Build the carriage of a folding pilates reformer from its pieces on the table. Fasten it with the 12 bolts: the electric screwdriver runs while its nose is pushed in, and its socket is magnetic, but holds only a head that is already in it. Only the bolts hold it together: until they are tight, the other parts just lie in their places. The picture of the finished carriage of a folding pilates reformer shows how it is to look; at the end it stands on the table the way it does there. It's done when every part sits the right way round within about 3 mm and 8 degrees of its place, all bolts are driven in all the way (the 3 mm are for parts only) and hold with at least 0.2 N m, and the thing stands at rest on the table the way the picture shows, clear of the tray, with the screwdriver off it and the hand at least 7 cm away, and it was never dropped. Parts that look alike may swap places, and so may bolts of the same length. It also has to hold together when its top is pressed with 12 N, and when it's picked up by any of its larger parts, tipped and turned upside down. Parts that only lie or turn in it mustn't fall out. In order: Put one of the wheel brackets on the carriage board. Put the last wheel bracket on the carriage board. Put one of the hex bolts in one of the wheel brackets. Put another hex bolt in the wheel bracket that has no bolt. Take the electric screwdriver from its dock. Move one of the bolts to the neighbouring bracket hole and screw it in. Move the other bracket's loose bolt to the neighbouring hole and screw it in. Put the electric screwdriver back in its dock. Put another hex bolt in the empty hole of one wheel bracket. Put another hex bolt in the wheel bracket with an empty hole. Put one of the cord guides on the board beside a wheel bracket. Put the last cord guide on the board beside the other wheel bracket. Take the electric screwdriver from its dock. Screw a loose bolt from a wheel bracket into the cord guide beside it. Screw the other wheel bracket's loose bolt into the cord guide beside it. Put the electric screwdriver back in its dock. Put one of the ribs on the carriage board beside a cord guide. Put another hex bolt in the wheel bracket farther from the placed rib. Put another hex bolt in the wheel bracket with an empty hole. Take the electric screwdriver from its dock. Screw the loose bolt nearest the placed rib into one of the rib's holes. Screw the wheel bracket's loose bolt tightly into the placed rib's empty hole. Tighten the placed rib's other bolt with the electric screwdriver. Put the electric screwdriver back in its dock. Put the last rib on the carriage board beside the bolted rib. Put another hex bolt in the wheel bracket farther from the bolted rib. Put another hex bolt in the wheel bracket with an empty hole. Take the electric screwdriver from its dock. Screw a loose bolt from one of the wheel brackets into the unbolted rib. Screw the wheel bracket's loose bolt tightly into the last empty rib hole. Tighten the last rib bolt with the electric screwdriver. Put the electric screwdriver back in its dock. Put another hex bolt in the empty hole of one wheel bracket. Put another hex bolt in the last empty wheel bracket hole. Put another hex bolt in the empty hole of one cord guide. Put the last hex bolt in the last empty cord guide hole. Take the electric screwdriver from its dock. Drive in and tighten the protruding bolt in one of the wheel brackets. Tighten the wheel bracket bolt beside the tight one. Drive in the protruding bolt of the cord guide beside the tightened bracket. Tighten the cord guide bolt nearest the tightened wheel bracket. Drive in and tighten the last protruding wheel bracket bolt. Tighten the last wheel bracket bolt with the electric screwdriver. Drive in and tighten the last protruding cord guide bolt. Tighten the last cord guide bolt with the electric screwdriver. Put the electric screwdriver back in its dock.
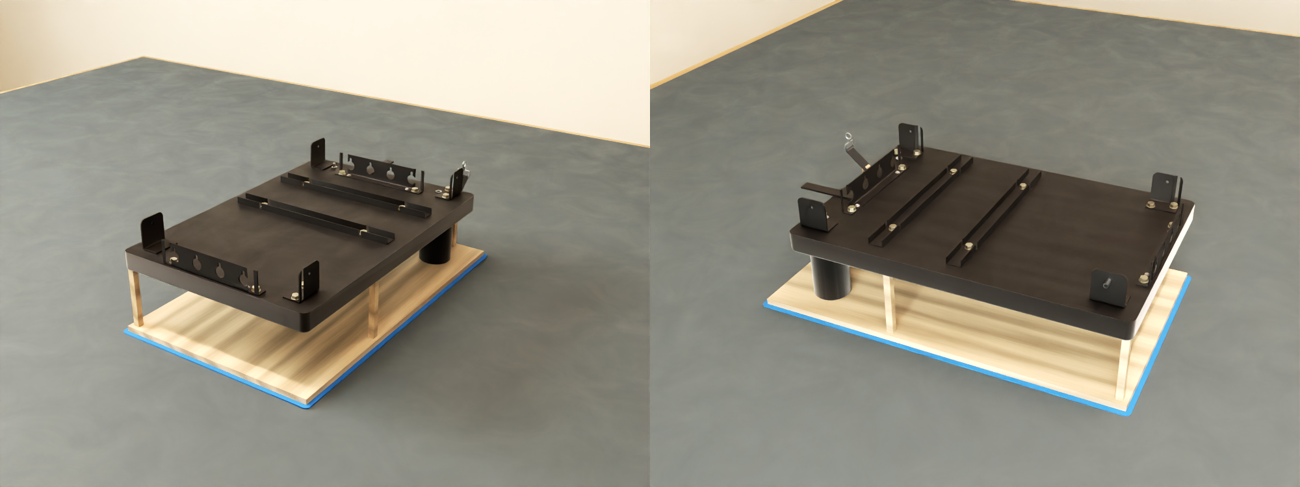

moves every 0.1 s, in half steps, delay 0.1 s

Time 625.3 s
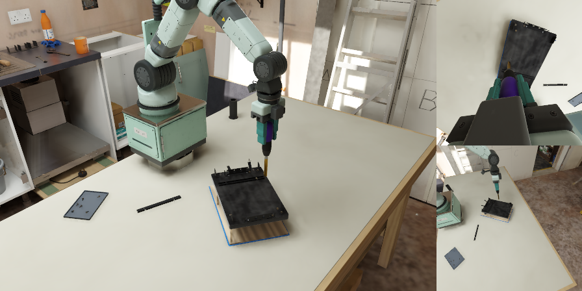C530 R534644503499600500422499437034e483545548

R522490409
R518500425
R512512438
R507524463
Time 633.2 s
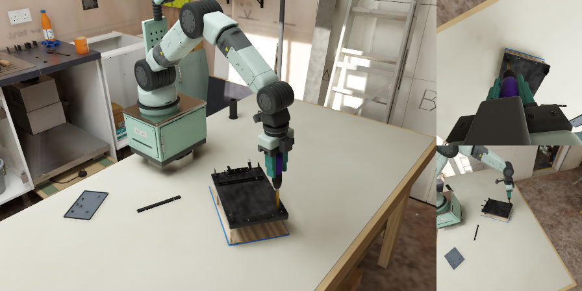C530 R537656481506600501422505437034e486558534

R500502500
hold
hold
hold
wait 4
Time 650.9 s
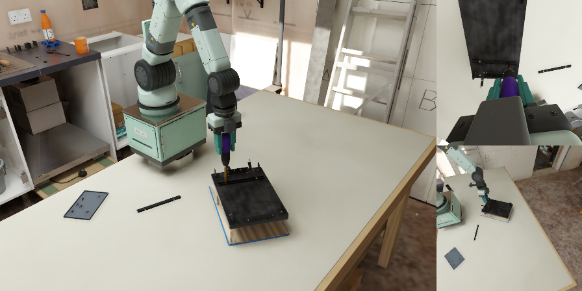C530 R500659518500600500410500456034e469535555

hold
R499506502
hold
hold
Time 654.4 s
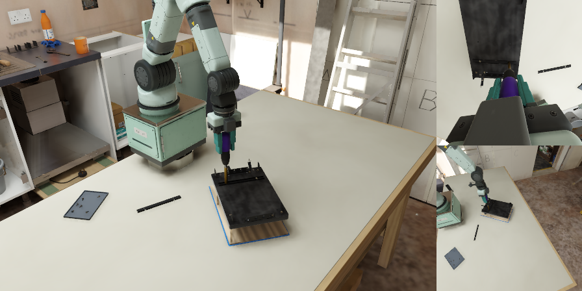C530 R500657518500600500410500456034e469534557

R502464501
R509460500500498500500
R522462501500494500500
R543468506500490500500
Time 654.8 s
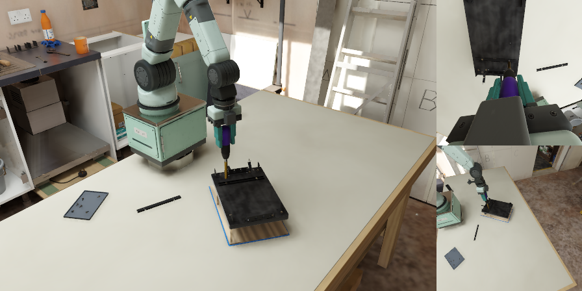C530 R502650518500600500411500455034e466531561

R566478513500484500500
R579484515500480500500
R581484516500480500500
R572488516500484500500
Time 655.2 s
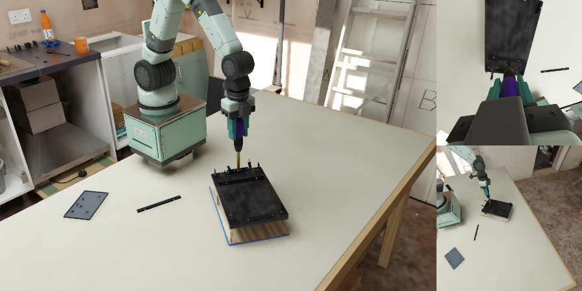C530 R517646521500600500418500443034e471533561

R558498515500488500500
R541508509500492500500
R522518506501494498500
R508520502
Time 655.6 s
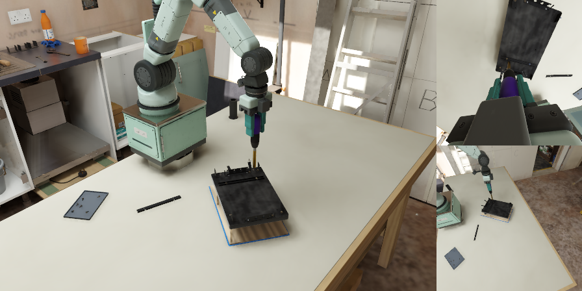C530 R526646523499600500421499438034e477536560

hold
R500502500
hold
hold
hold
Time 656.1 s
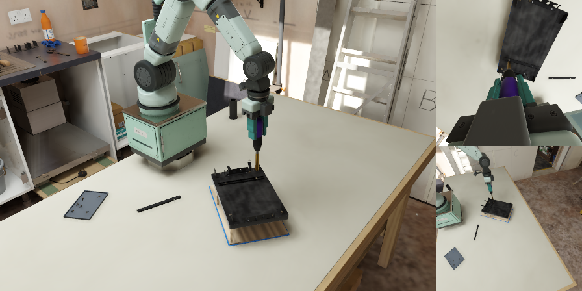C530 R527649523500600500422500438034e477536560

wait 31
R500506500
R500516500
R500526500
R498528499
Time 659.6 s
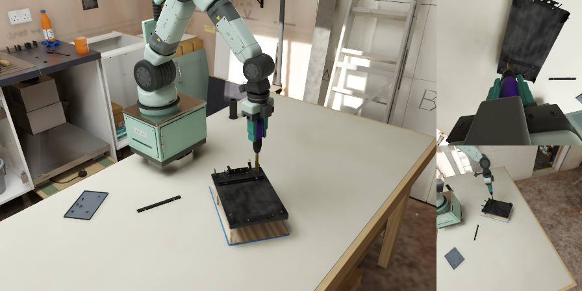C530 R527652523500600500422500438034e479537559

R498526499
R500518500
R500510500
hold
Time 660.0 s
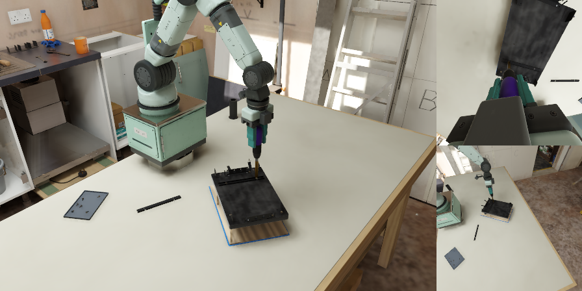C530 R526656523500600500422500438034e481539557

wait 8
R500500500
hold
R500502500
R500504500
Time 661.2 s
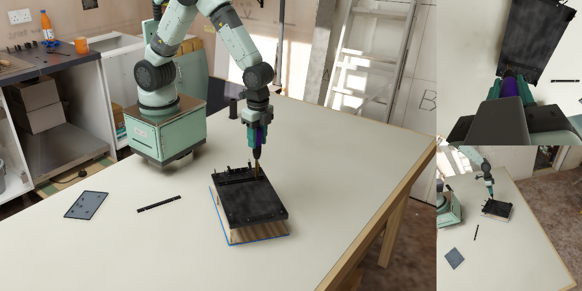C530 R526657523500600500422500438034e481539557

R500504500
R500504500
R500504500
R500504500
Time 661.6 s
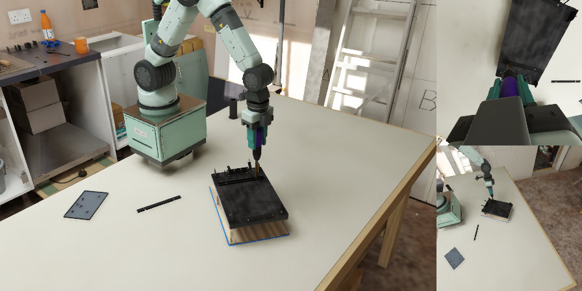C530 R527658523500600501422500438034e481540556

R500506500
hold
R500506500
hold
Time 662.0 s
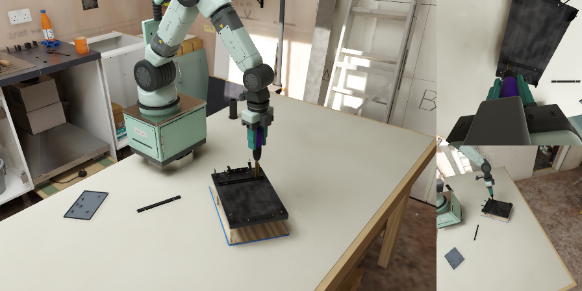C530 R527658523500600501422500438034e482540556

R500508500
hold
hold
hold
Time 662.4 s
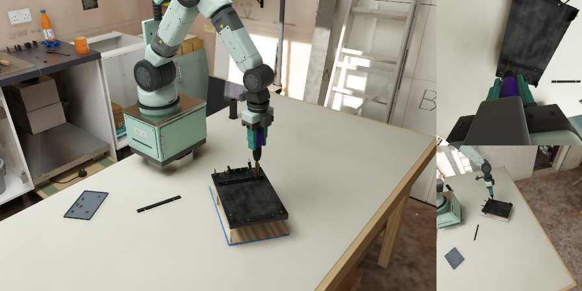C530 R527658523500600501422500438034e482540556

R500508500
hold
hold
hold
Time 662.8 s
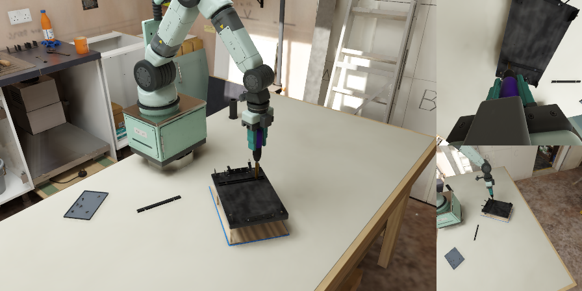C530 R527658523500600501422500437034e482540556

hold
hold
hold
R499508502
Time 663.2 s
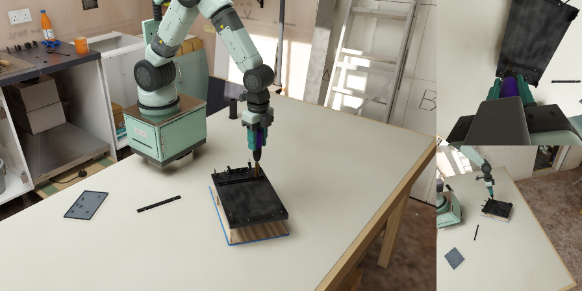C530 R527658523500600501422500438034e482540556

hold
hold
R500506500
hold
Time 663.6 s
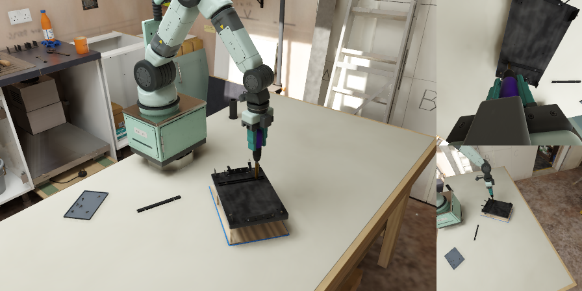C530 R527659523500600500422500437034e482540556

hold
hold
hold
hold
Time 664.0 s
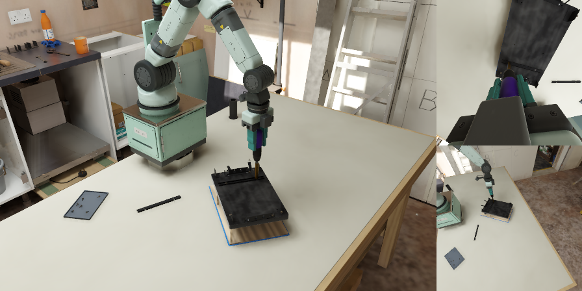C530 R527659523500600501422500437034e482540556

hold
hold
hold
hold
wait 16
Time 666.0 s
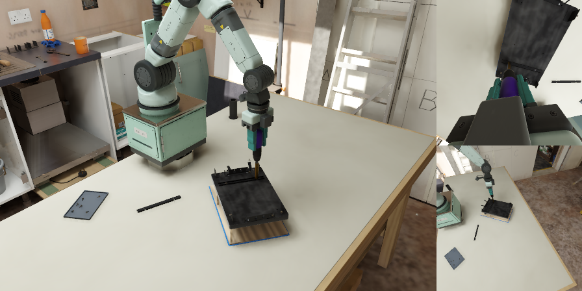C530 R527659523500600501422500438034e482540556

hold
hold
hold
hold
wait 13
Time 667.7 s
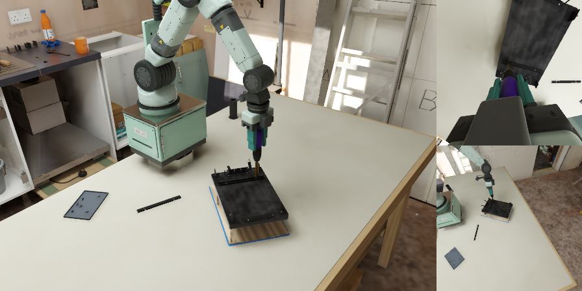C530 R527659523500600501422500438034e482540556

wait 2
R500504500
R500496500
R498488499
R498484499
R499476502
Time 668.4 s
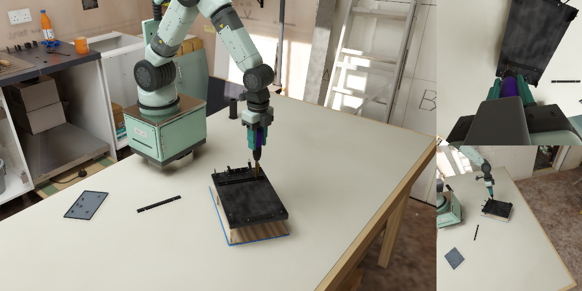C530 R526657523500600501422501438034e481539557

R501464505
R502454513
R507450536500496500500
R510456563500490500500
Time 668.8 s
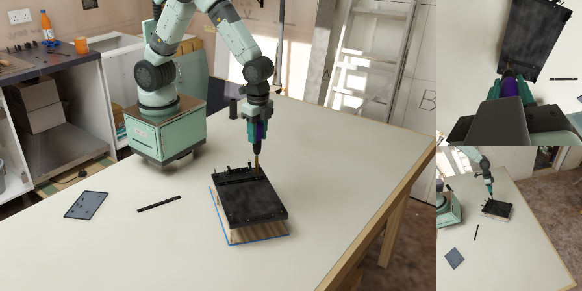C530 R527650525500600500422500438034e477536561

R514466589500480500500
R516476601500470500500
R516484610500462500500
R512488608502458501500
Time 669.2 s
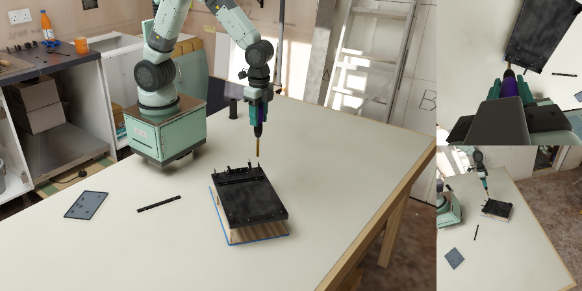C530 R529644544500600500433500425034e473531571

R513490611502452501500
R513492611500448500500
R509496609500446500500
R506496611501444498500
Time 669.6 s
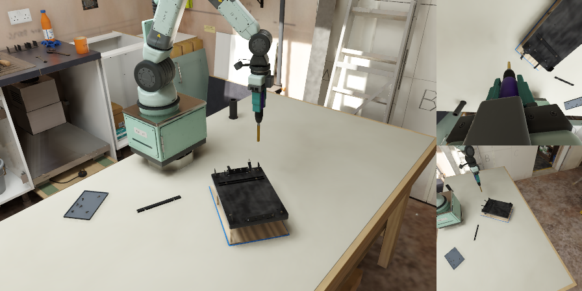C530 R532642567500600500463500407034e471529578

R503494612501440498500
R500494613500438500500
R500496613500438500500
R499496610500438500500
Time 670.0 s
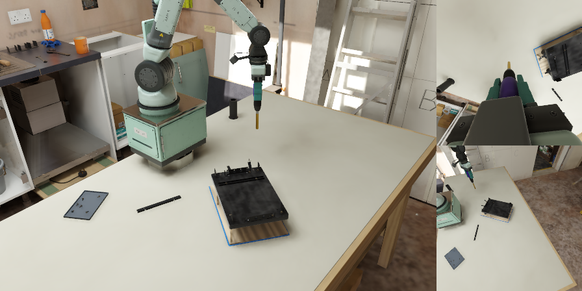C530 R532641591500600500507500400034e471529583

R497496611502438501500
R492496611502438501500
R489496611500438500500
R487496612500438500500
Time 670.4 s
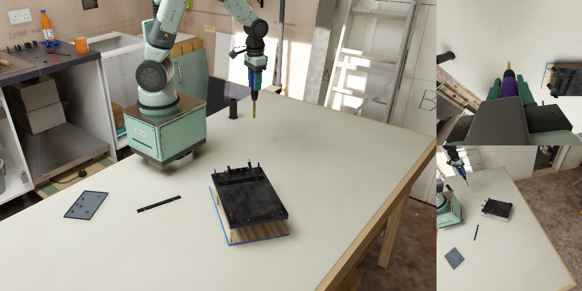C530 R531641614500600500550500413034e474530589

R484498608500440500500
R481498611500442500500
R480500608500446500500
R476500611502448501500
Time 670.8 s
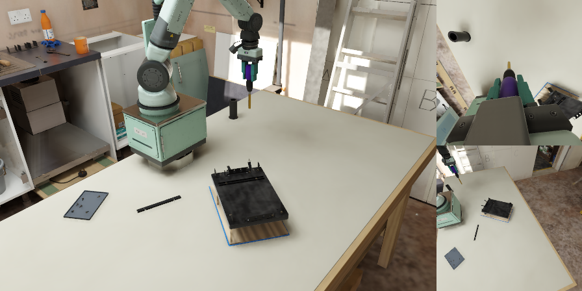C530 R526641640500600499584499446034e479533595

R474502607502452501500
R471502608502454501500
R470506605501460498500
R469508607501466498500
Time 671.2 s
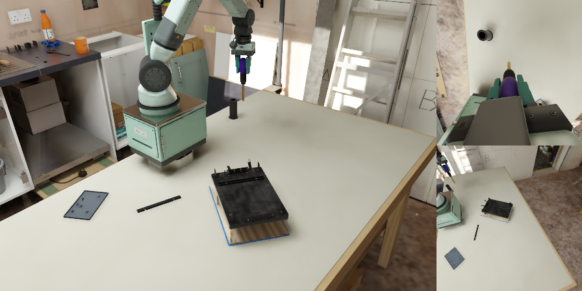C530 R520641662500600499597500477034e485537604

R468512601500476500500
R471516592502486501500
R474526577
R480532560
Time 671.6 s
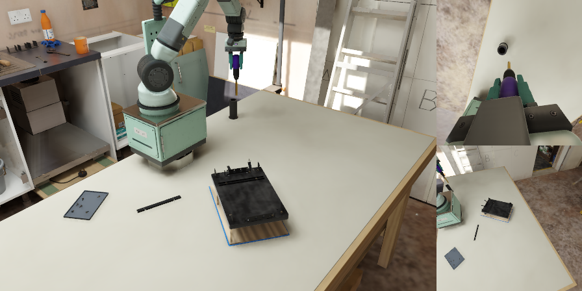C530 R514645682500600500599500489034e490544617

R488534533
R495532513
R499520502
hold
